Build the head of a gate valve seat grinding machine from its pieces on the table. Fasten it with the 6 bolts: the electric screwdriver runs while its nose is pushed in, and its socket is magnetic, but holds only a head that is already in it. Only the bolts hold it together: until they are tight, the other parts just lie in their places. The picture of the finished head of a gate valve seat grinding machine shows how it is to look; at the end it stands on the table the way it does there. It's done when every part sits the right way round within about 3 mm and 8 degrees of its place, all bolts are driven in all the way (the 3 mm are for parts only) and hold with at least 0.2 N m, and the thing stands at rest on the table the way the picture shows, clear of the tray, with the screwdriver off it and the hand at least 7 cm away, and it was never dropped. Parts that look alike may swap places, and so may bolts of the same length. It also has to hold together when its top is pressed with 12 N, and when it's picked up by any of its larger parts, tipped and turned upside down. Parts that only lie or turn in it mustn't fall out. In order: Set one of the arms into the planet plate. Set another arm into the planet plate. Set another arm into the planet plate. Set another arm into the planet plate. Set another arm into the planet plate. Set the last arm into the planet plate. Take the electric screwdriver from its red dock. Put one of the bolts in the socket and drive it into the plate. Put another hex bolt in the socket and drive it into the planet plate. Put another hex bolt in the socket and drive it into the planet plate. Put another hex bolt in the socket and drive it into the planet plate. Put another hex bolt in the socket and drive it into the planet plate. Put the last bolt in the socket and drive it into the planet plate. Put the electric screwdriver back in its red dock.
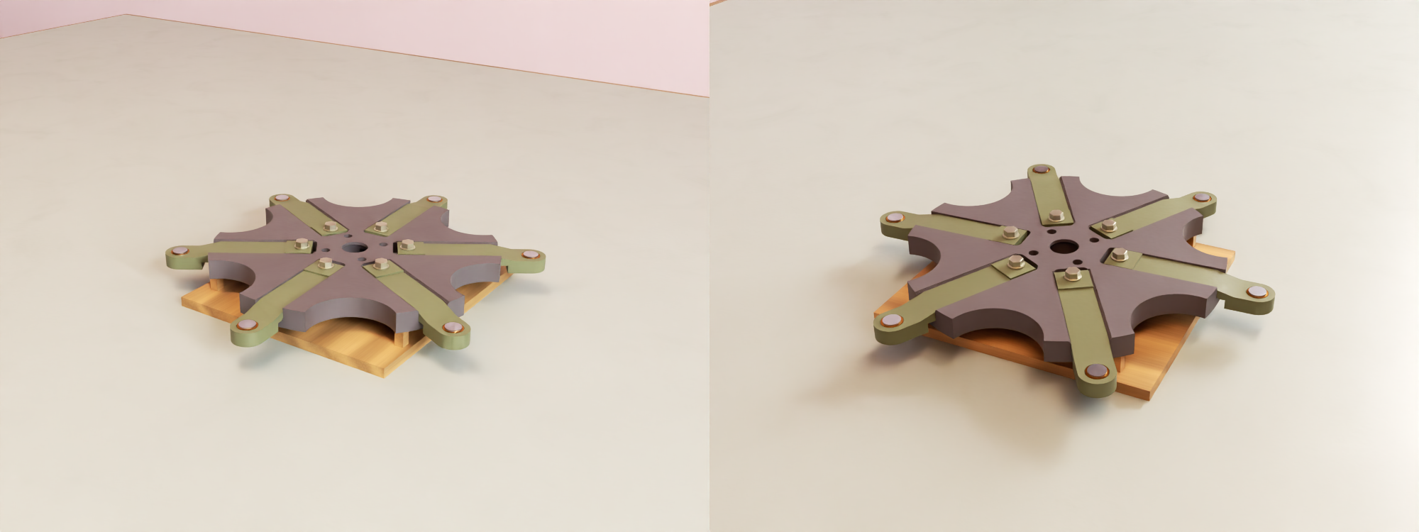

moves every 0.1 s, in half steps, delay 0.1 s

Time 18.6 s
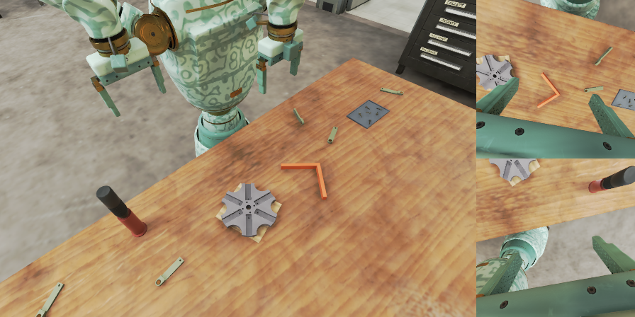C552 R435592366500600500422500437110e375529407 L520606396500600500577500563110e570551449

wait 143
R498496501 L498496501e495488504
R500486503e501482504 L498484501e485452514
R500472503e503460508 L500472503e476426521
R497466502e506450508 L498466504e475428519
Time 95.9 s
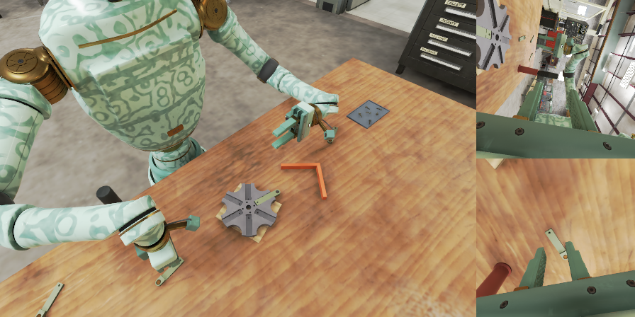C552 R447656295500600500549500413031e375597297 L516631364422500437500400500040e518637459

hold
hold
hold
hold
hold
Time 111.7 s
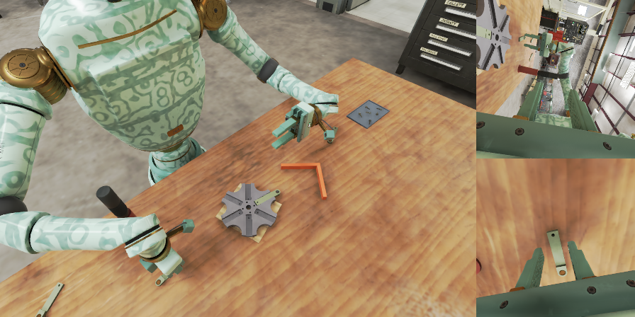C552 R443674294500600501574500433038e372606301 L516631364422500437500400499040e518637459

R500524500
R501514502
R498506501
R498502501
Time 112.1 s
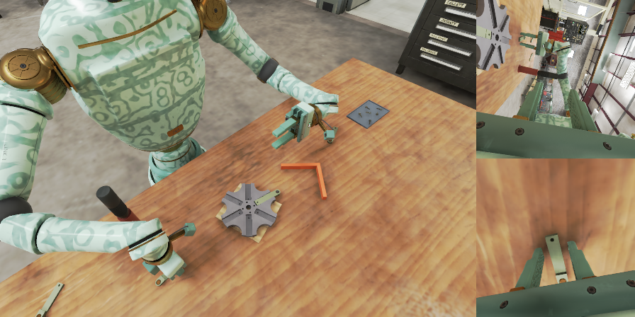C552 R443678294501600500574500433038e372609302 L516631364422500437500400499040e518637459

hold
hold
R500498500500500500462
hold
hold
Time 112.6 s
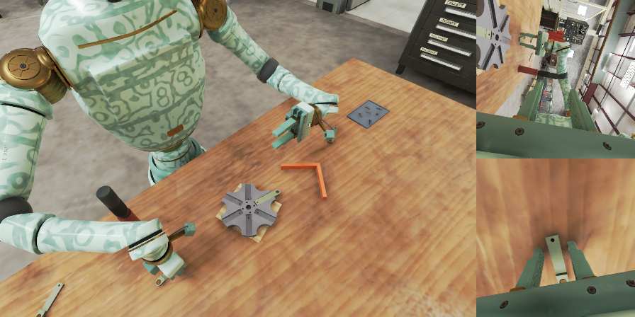C552 R443679294501600500574500433033e372609302 L516631364422500437500400499040e518637459

hold
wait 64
R500496500 L496496498499500498500
R498486501 L490490490494500495500
R501472502502502499500 L479480479487500490503
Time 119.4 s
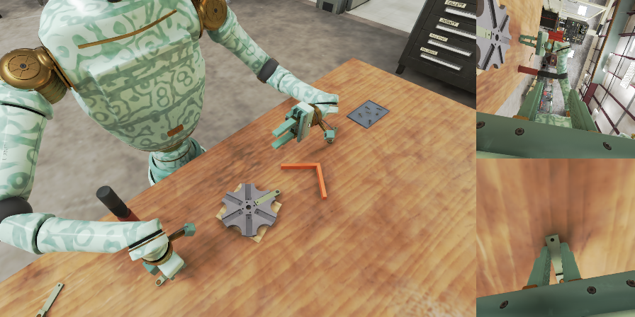C552 R443678294501600500575500433017e372609302 L515631364422500437500400500040e518637459

R505454504505504496500 L463468465480502483500
R513440510508510491500 L450458450472502476495
R526432518517518482500 L440450440465502471500
R538430527526526475500 L434448437465502471500
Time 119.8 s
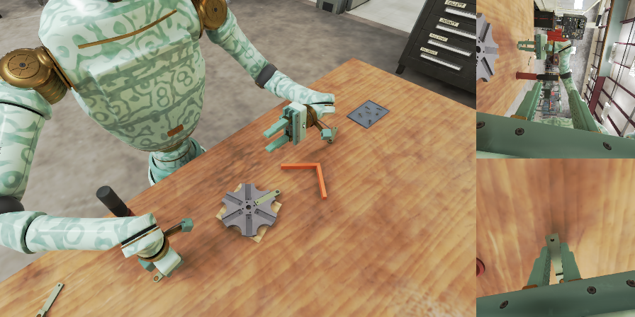C552 R444669295504600503572499430017e370605300 L508625356422501438488402515039e516639452

R546430531535534471500 L436454438469502476500
R554432535543538467500 L442466446477502483500
R555432536547538467500 L451480459487500490500
R552430536550538470500 L463490471494500495500
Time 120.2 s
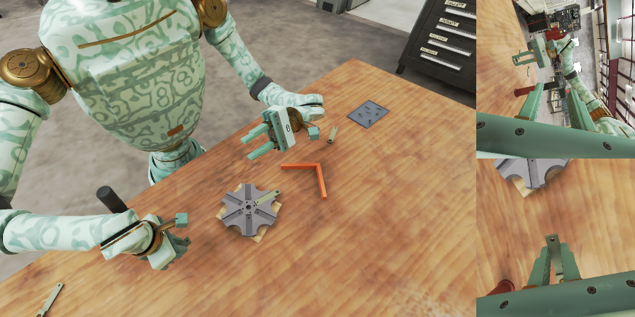C552 R454655302528593524554505416017e367602299 L495616343421501439471411536038e511642438

R553428537552534473500 L475496481
R555428536555532473500 L487500490
R557426535559530475500
R553426533560526477500
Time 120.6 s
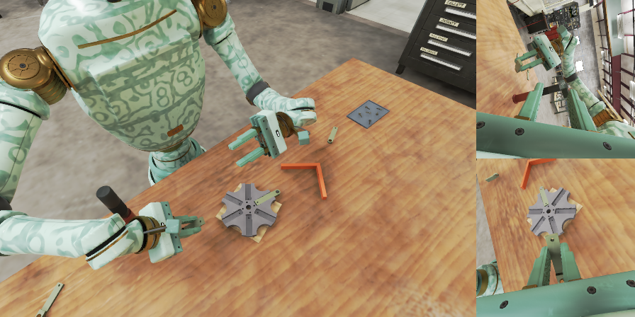C552 R465639310554571545534531411017e365604300 L489614338421501439469413539038e508643433

R551424531561522478500
R550424533563520480500
R550426533564516482500
R549430531561512484500
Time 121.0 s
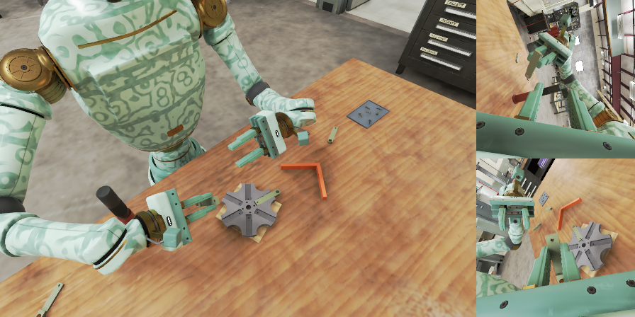C552 R477623317571537559527564428017e368610302 L489614338421501439469413539038e508643433

R549440531553508487500
R544454532542504489500e539544525
R539470528527502492500
R531484524515502496500
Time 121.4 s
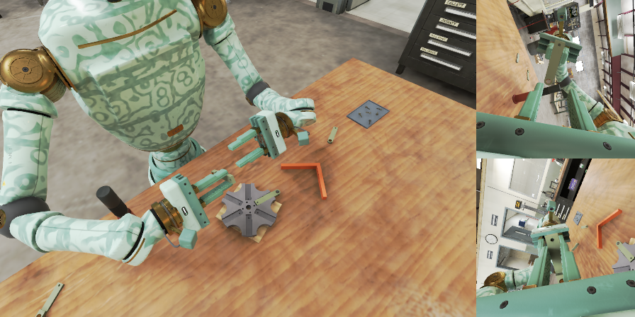C552 R487610323577505563530585456017e376618307 L489614338421502439469413539038e508643433

R520492517
R511498512
hold
hold
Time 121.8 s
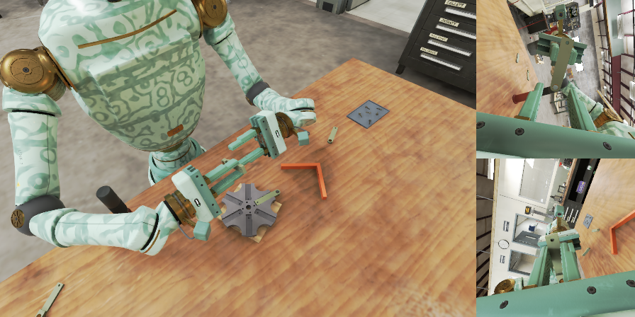C552 R492608327578500563531587462017e380620308 L489614338421501439469413539038e508643433

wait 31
L497498500
L491498494
L484500489
L479500486498498501500
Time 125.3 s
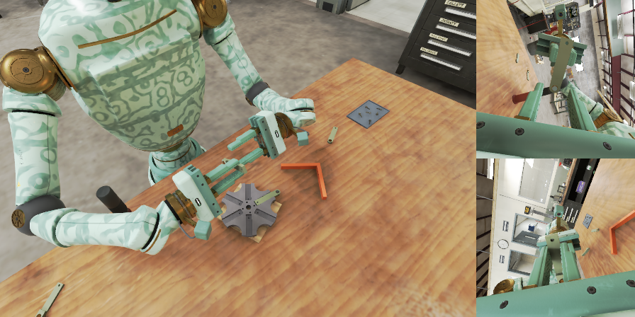C552 R492608327578500563531587461017e380620308 L488614337421502439469413539038e507643433

L478498484
L483500488
L490500493
L495498496
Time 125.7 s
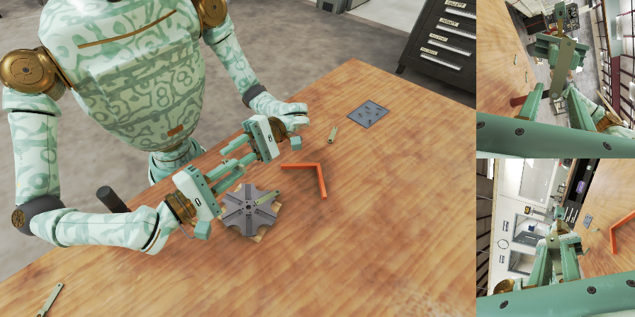C552 R492608327578500563531587461017e380620308 L484615334421501439469413539038e504644430

L497498500
hold
L498500501500500500462
hold
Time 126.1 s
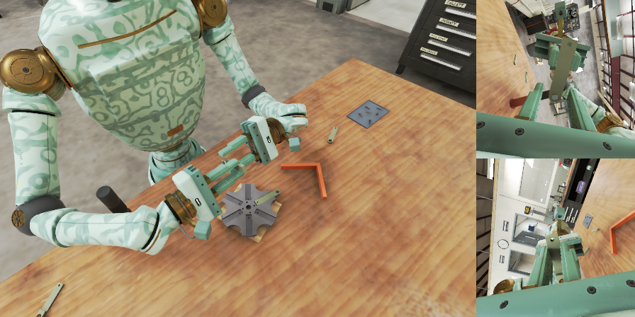C552 R492608327578500563531587461017e380620308 L483615334421501438469413539038e504644430

hold
hold
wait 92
R501498502500500500523
hold
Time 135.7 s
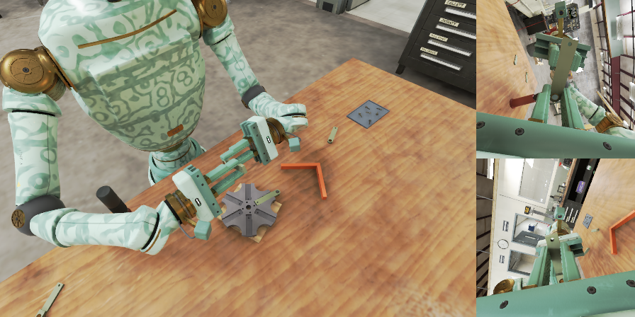C552 R492608327578500563531587461017e380620308 L483615334421501438469413539017e504644430

hold
R498500501
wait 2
L501498502
R492498496 L505498506
R484498489 L512500513500500497500
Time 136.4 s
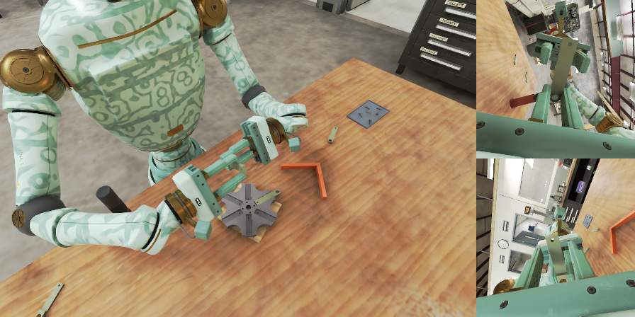C552 R492608327578500563531587461040e380620308 L483615334421501439469413539017e504644430

R469502479497500500500 L519512521506502491500
R453506471492500499500 L522526529512502483500
R436514466483498500500e454500502 L520544533520502470500
R422524464471496502500 L515560536527504457500
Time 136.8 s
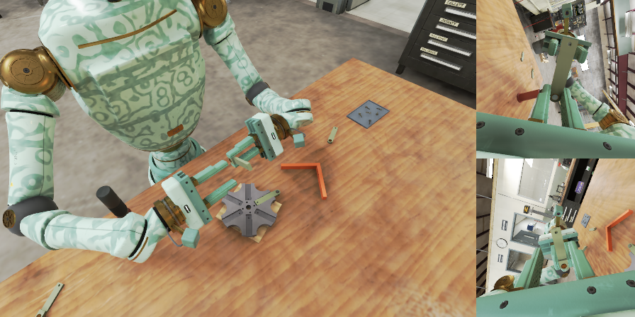C552 R486609322578502563531586459040e374620308 L487618338421509439463414535017e509642434

R415534467460494503500 L511570537534506449500
R409542469452494503500 L507578535539508445500
R407546470448490504500 L507580535541508441500
R404546470446486505503 L509580538541508441500
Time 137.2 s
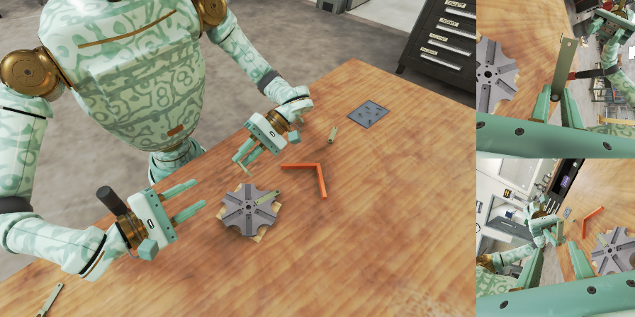C552 R468616315576520562531572438040e360616308 L490633345430550450435426517017e520635439

R401546469448484507500 L512578539539506443500
R401544469449482506496 L512574539540508444500e523468467
R401544469449480506500 L513570538539508445500
R403546468450478507500 L514568535537508449500
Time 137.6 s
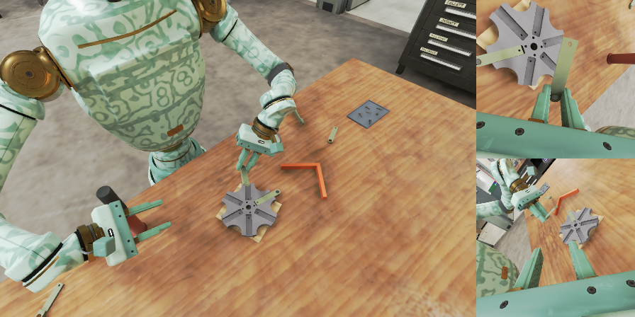C552 R447626308568546556537544418039e345608309 L492651354458587475410457503017e528627435

R401546469453476511500 L511564527530506460500
R401546469453474511500 L507558520521504471500
R401544469456470511500 L504550512512504483500
R400544468457468513500 L502540506507502492500
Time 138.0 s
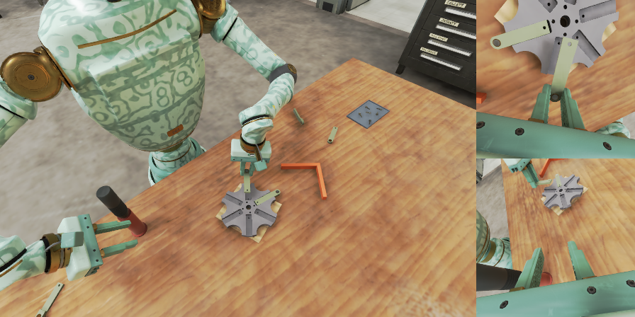C552 R426636301556569546550516415039e333599312 L494665360486599497401486500017e528624428

R400544468458468514500 L500530503
R400542468459468516500 L498518501
R400540468462466516500 L498508501
R400540468463464518500
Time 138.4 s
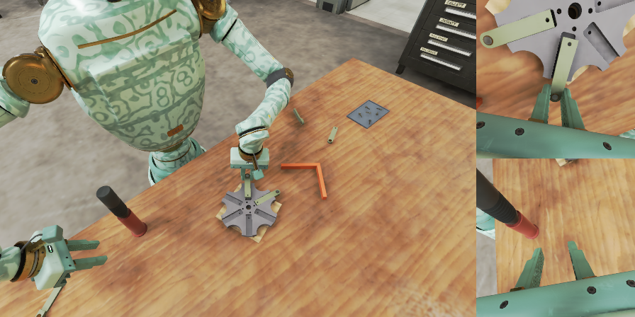C552 R404645293539586533568497427039e324588316 L495672361490599501401490501017e526627428

R400540468466464521500
R402538467467462523500
R403538465470462523500
R406538469473464523500
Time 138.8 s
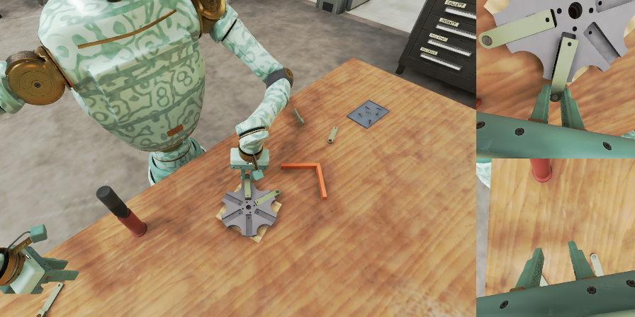C552 R383654286519597517587491451039e320574318 L495673361490599501401490501017e526627428

R418542474477468520500
R436544478482474516500
R459544486488484511500
R480542493494494505500
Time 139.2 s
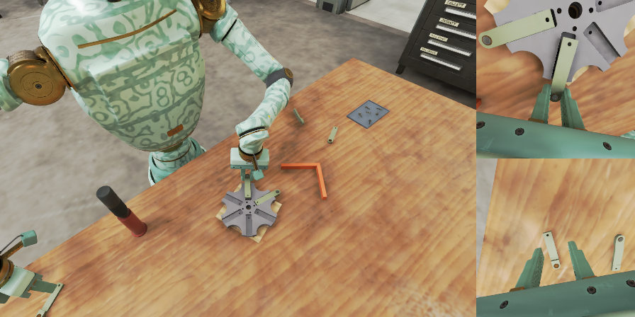C552 R365663280503600503597498474039e319569319 L495673361490599501401490501017e526627428

R493532498497498502500
R497520500
R500510500
hold
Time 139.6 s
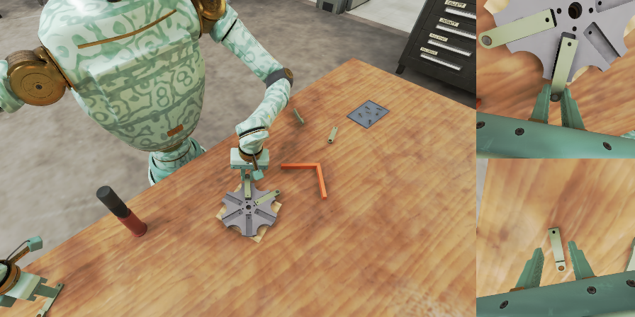C552 R363671279500600500597500478039e319574319 L495673361490599501401490501017e526627428

hold
hold
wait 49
R501504502500502500500 L502498499
R501512502500504500500 L500498497
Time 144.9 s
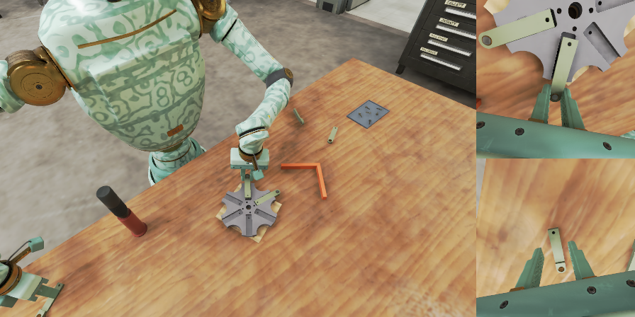C552 R363671278500600500597500477039e319575319 L495673361490599501401490501017e526627428

R500522500 L500500497
R500528500502504499500 L502502499
R498526501 L500504500
R498518501
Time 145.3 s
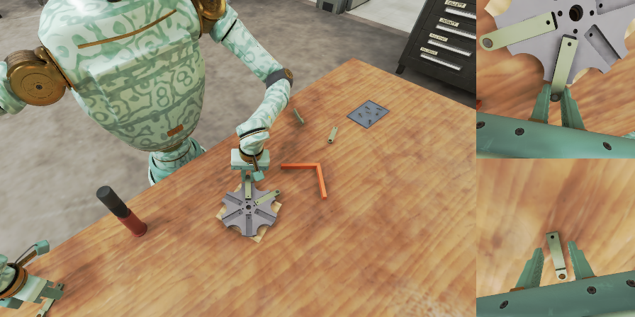C552 R363676279500600501597500474039e320579319 L495673360490599501401490501017e525627427

R500512500 L500502500
L501502502
L501502502499500498500
R501498502498500501461 L503500500498500494500
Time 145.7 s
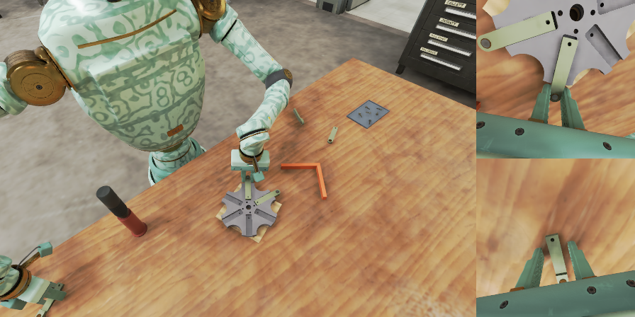C552 R363679278500600501597500474039e320582319 L495674360490599501401490501017e525627428

L503500500500500490500
L502502499500500487500e494504492
L500502500500498490500
L498502501500500493500
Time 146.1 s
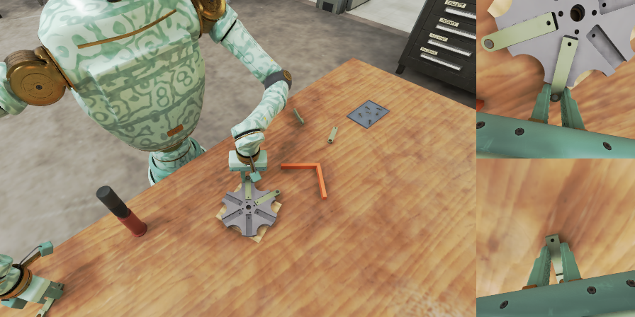C552 R363679279500600501597500474017e320582319 L495674360497600500400497501017e524628427

L500500500499500496500
hold
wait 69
R498496501
R498488501 L498502501
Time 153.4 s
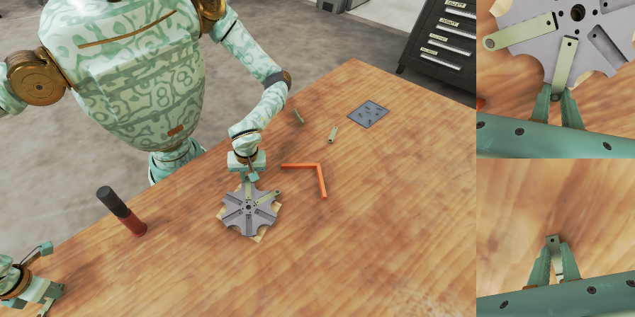C552 R363679279500600501597500474017e320582319 L495675360500600500400500500017e524628426

R501474502502500499500 L498504501
R510458503502506496500
R520444507505514494500 L500502500
R540436513513526490500
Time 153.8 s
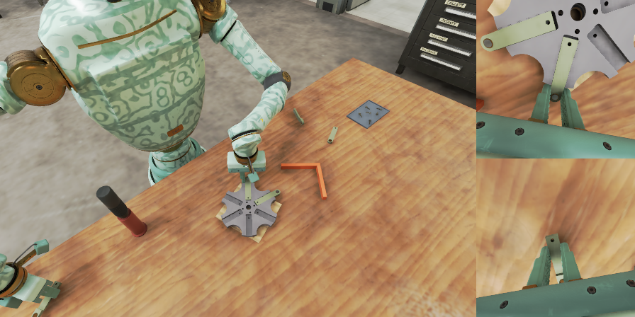C552 R364673279501600501596499473017e320577319 L495675360500600500400500500017e524628426

R560436520518536487500 L500500503501500502514
R578438524524548482500
R590442530530554480500
R597444529534558482500 L500498500
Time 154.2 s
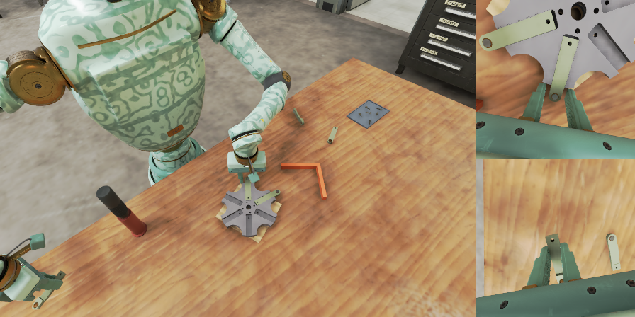C552 R376660283512599511585495448017e320574319 L495676360499600500400499500031e524628426

R597446529538558484500 L500496500
R597444529539556485500 L500488500
R597444529543554487500 L500476500
R596444527546552491500 L496460498495498504500
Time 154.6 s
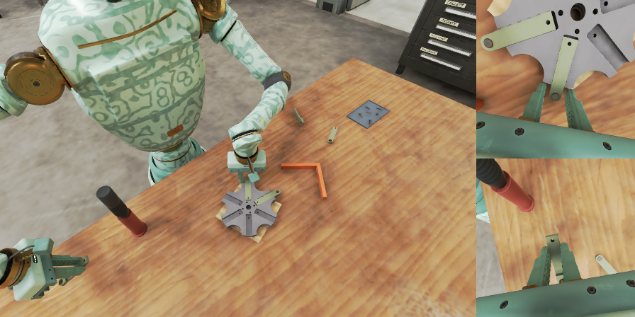C552 R397648289532591527555505417017e322584317 L495674360499600500400499500031e524628426

R595444529547550492500e536542478 L491446492491496512504
R595442529551548494500 L485438484487490522500
R593444527552544496500 L477434477480486533500e505500519
R595442526554542499500 L469438469472482546500
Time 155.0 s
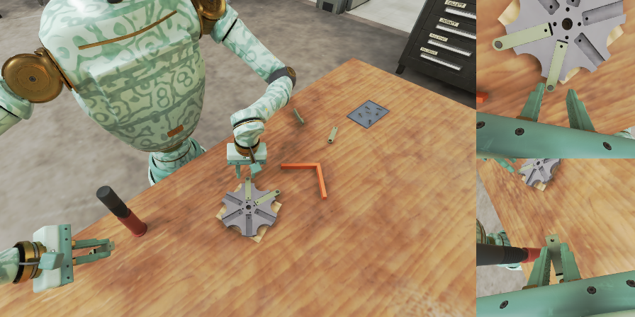C552 R417636295550576542522535409017e330595312 L493664358491599494401490497035e528624426

R593440527557540499500 L465442464468480554500
R593440527558538501500 L465442461469478559500
R593440527560534502500 L465440461470480560505
R593440527561530504500 L467438463472482562500e461544525
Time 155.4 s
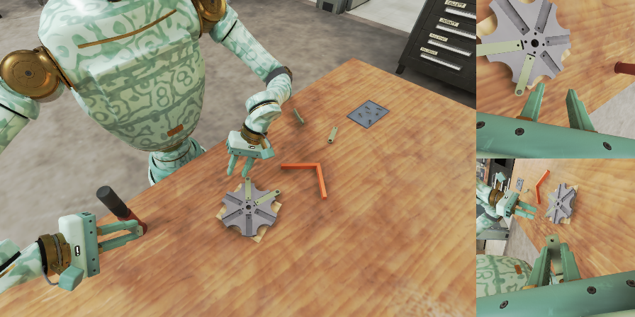C552 R438623301564556553497570429017e341601308 L486650350458585470412453489035e525629433

R591442527562526506500 L468436464474484562500
R583452527555522506500 L469436463476486564500
R573464527544518505500 L469434463476488564500
R559478525530512503500 L469432466477490565500e429544496
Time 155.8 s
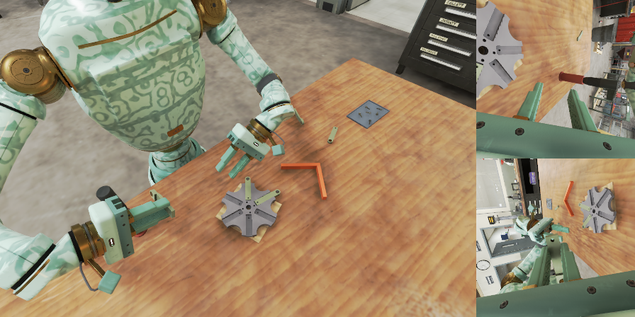C552 R458611307572534560482593468017e353606304 L479636342431551450444417493040e517638436

R543490523517506500500 L471432469478492567503
R526500518 L473434468480494566500
R514504512 L473436468480496563495
L471444469483500550500
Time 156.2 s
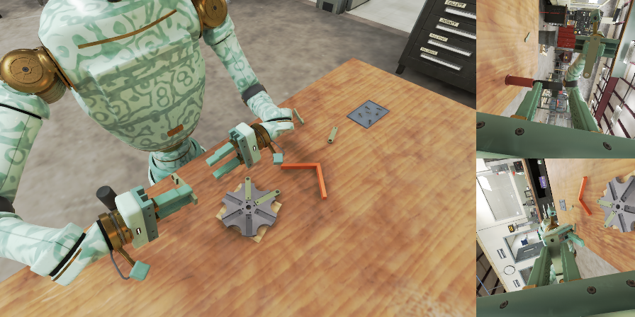C552 R468609312575526561480597484017e360609304 L473622335420505440489401506043e502645433

R500500503 L467456470488500537500
L467468473493500523500
L469480476497500512500
R500500500 L477488483498500504500
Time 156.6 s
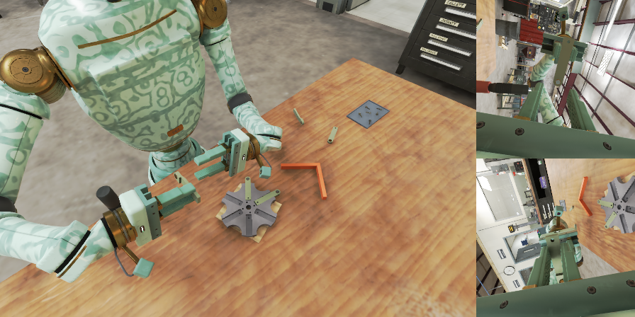C552 R469609313575526561480597483017e361609304 L467612328423476441518403515038e490648426

L486494491
L493498498
hold
hold
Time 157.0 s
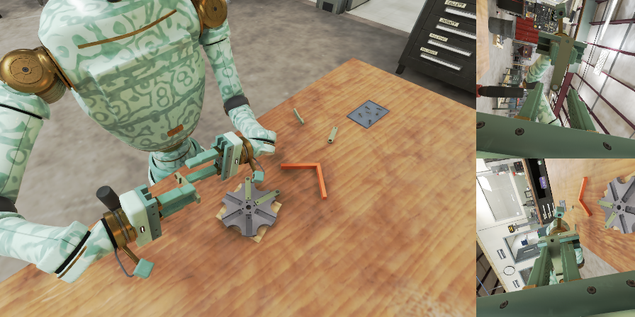C552 R469609313575526561480597483017e361609304 L463610325423474442520403516038e487648424

hold
L500498500
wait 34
L495498496
L488496491
L483494488
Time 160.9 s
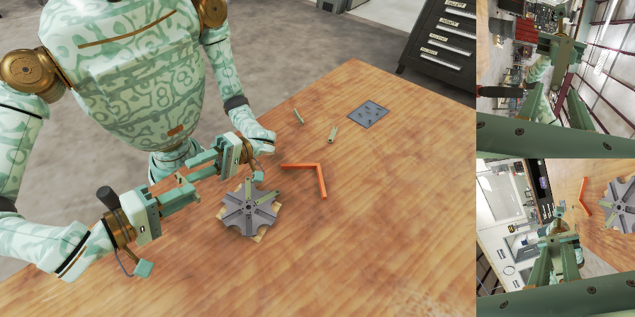C552 R469609313575526561480597483017e361609304 L463610325423474442520403516038e487648423

L481492485500498500500
L482492486
L486494491
hold
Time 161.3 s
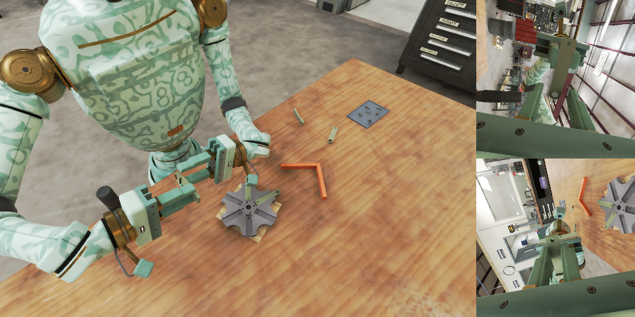C552 R469609313575526561480597483017e361609304 L459609321423474441520403516038e485647420

hold
L500498500500500500462
hold
hold
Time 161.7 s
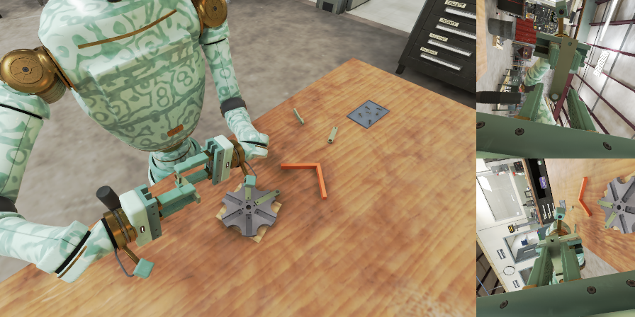C552 R469609313575526561480597483017e361609304 L459608321423474441520403516026e485647420

hold
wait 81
R498498501500500500523
hold
hold
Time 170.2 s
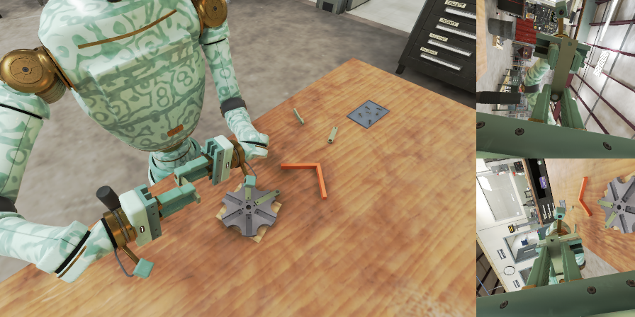C552 R468609313575526561480597483035e361609304 L458608321423474441520403516017e485647420

hold
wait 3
R496498498 L504502505
R488494491 L511504512
R474494482497500500500 L518512514506500498500
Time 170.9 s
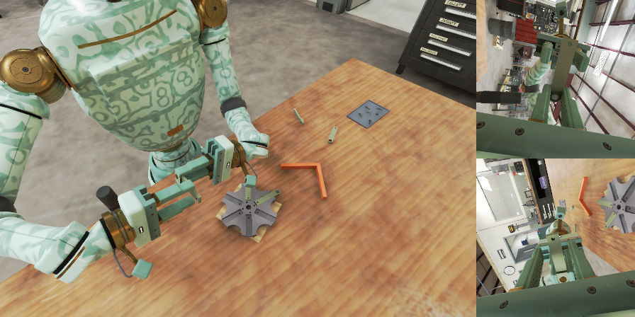C552 R468609312575526561480597484040e360609304 L459609321423474441520403516017e485647420

R460496470492498499500 L522522516516500495500
R449506463482494499500 L518534511531500491500
R443520461469488499500 L515544504546500488500
R439534459455484497500 L512552499556496485500
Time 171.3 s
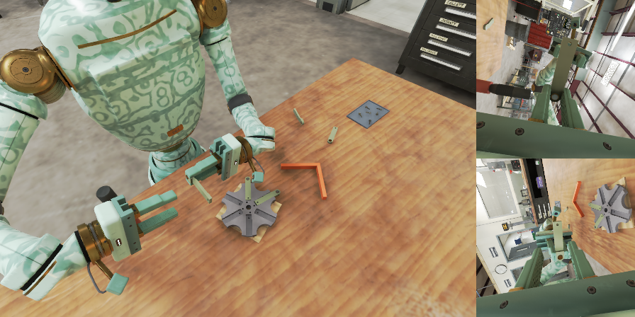C552 R459609305574531560482595473040e355607304 L463615324423489438516401499017e491647424

R438548462445478497500 L509558496561492481500e563476500
R438556462439474499500 L507558492564488482500
R440556460439470499503 L506558491564484482500
R440556460442466499500 L507558492564480482500
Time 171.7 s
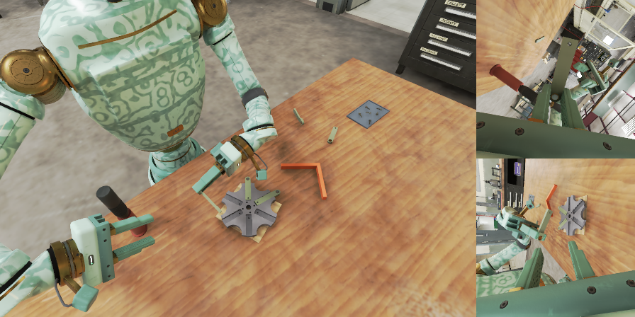C552 R445620296565553554492576435040e350604304 L465628322428528436506411455017e505642425

R437556460441464502496 L508558497563476480500e532462463
R436556458444462502500 L509556498560472480500
R437556460446458505500 L510556497559470478500
R437556460450456507500 L510556497556466478500
